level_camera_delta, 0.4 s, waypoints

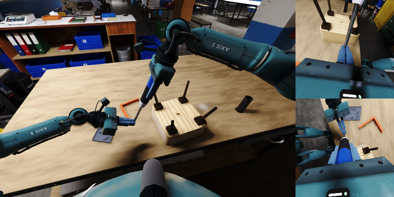R 5 286 339, -36 93 -8, -14 3 99, 31. L -70 446 322, 88 43 21, 23 0 -97, 2. Base. Head 2 43. Camera 576, 0 68 73, 100 0 0

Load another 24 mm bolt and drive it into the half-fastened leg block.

R499501500500500500469 L503494502500500499503 B500500500 E501500
